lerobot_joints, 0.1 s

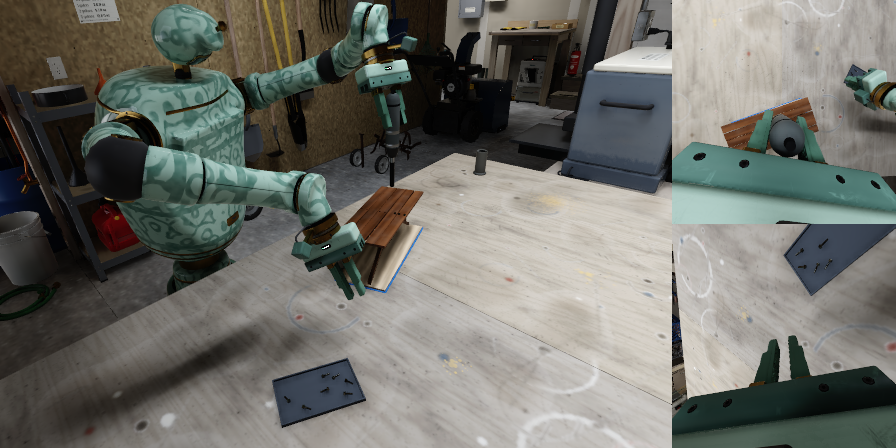R joints 117 46 -123 103 85 -69 -12, 600 -276 123, 46 -12 -88, -88 -18 -43, 14. L joints 115 12 -74 68 123 -108 53, 619 12 371, 31 -26 -91, -64 -77 0, 31. Torso joints 253. Base. Camera 782 -847 601, -30 82 -48, 95 31 -6
{"right_j1.pos": 117.0, "right_j2.pos": 45.5, "right_j3.pos": -123.2, "right_j4.pos": 103.1, "right_j5.pos": 85.0, "right_j6.pos": -68.9, "right_j7.pos": -12.3, "right_grip.pos": 13, "left_j1.pos": 114.8, "left_j2.pos": 12.1, "left_j3.pos": -74.1, "left_j4.pos": 68.3, "left_j5.pos": 122.6, "left_j6.pos": -108.1, "left_j7.pos": 52.8, "left_grip.pos": 28, "t1.pos": 253.4, "forward.pos": 0.0, "left.pos": 0.0, "turn_left.pos": 0.0}

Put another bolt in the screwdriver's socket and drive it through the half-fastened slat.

{"right_j1.pos": 117.5, "right_j2.pos": 45.9, "right_j3.pos": -125.8, "right_j4.pos": 94.5, "right_j5.pos": 99.9, "right_j6.pos": -68.9, "right_j7.pos": -13.7, "right_grip.pos": 13, "left_j1.pos": 116.1, "left_j2.pos": 12.0, "left_j3.pos": -74.0, "left_j4.pos": 68.2, "left_j5.pos": 123.6, "left_j6.pos": -108.9, "left_j7.pos": 53.3, "left_grip.pos": 0, "t1.pos": 247.1, "forward.pos": 0.0, "left.pos": 0.0, "turn_left.pos": 0.0}
